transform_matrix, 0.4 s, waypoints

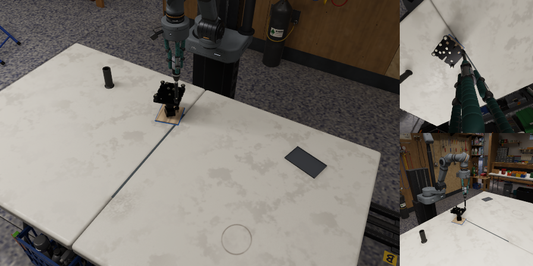R 543 87 312, 0 1 -100, -14 99 1, 32. Base. Camera 1547 648 1098, -65 -29 -71, -44 90 4
matrix: -0.990 -0.144 -0.005 0.543 -0.144 0.989 0.005 0.087 0.004 0.006 -1.000 0.312; gripper: 0.032
base: 0.000 0.000 0.000

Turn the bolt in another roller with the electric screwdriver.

matrix: -0.990 -0.144 -0.003 0.543 -0.144 0.990 0.006 0.087 0.002 0.006 -1.000 0.305; gripper: 0.001
